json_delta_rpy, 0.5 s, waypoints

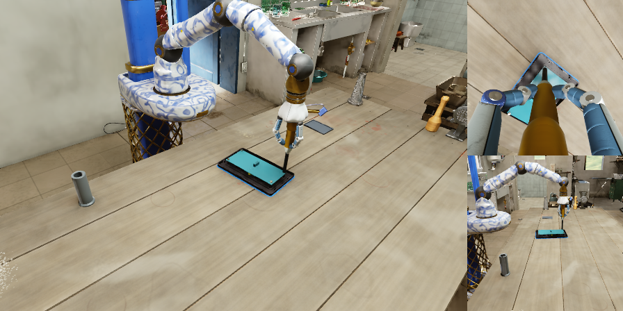R 653 76 155, 1 2 -100, 26 -97 -2, 21, tips 0 -20 146, 15 10 146, -16 8 146. Base. Camera 1153 -641 679, -60 56 -57, 66 75 4

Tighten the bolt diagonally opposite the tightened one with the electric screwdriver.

{"arm": {"position": {"x": 0.3, "y": 1.4, "z": -16.8}, "rotation": {"roll": 0.1, "pitch": 0.2, "yaw": 0.0}, "grip": 0.19, "thumb": {"thumb_x": 0.0, "thumb_y": 32.9, "thumb_z": -21.0}, "index": {"index_x": -38.0, "index_y": -23.0, "index_z": -34.0}, "middle": {"middle_x": 37.9, "middle_y": -21.8, "middle_z": -34.8}}}
